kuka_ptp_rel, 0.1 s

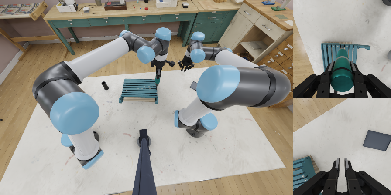R joints -15 -3 115 112 90 13, 518 -400 200, 1 0 -100, -46 -89 -1, 12. L joints 47 22 72 94 90 129, 407 -146 290, 0 0 -100, -99 14 0, 39. Camera -94 -7 847, 49 -6 -87, -11 -99 0

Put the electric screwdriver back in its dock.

L: PTP_REL {A1 0.00, A2 0.00, A3 -0.06, A4 -0.06, A5 0.00, A6 0.00}
L: GRIP(28.8)
